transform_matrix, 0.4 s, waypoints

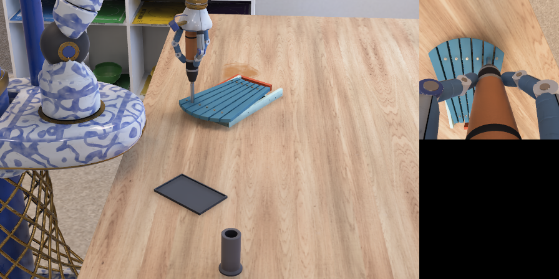R 327 302 167, -6 -4 -100, -43 90 -1, 29, tips 0 -24 145, 22 13 146, -16 9 143. Base. Camera 501 -1493 903, -6 87 -48, 100 7 0
matrix: -0.901 -0.430 -0.059 0.327 -0.428 0.903 -0.037 0.302 0.069 -0.008 -0.998 0.167; gripper: 0.029; thumb: 0.000 -0.024 0.145; index: 0.022 0.013 0.146; middle: -0.016 0.009 0.143
base: 0.000 0.000 0.000

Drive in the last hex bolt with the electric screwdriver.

matrix: -0.881 -0.425 -0.206 0.347 -0.433 0.901 -0.009 0.298 0.190 0.081 -0.978 0.167; gripper: 0.014; thumb: 0.000 -0.005 0.136; index: -0.005 -0.003 0.129; middle: 0.004 -0.002 0.131
